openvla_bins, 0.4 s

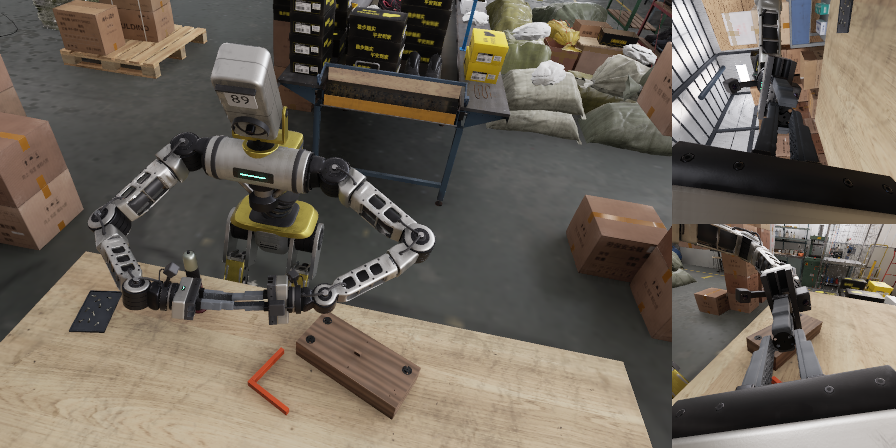R -255 185 1047, 98 12 18, 12 39 -91, 25. L -236 185 1049, -100 2 -8, -2 92 39, 14. Base. Camera 1077, 7 -76 -65

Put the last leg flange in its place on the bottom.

128 128 128 128 128 128 86 128 128 128 128 128 128 30 128 128 128
